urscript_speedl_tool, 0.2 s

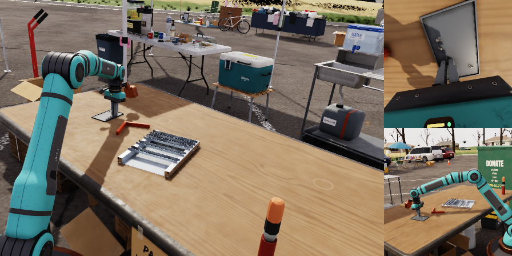R -370 643 1607, -2 100 -6, -86 1 51, 6. Base. Camera 659, 3 40 92, 100 -8 0

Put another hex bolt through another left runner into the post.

speedl(in_tool([-0.003, -0.001, -0.007, 0.00, 0.00, 0.00]), a=5)
rq_move(255)
set_base([0.000, 0.000, 0.00])
